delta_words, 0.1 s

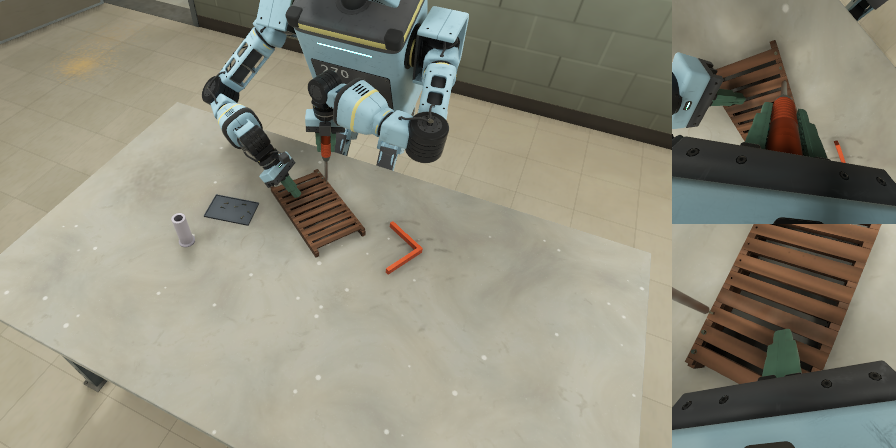R -125 1077 1040, 55 79 -28, -44 -1 -90, 0. L -30 936 1095, 0 100 0, 100 0 -2, 29. Base. Camera 1118, 0 76 65, 100 0 0

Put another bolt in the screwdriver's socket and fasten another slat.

R down 5 away 1 tipaway 0 L up 10 near 2 close 29
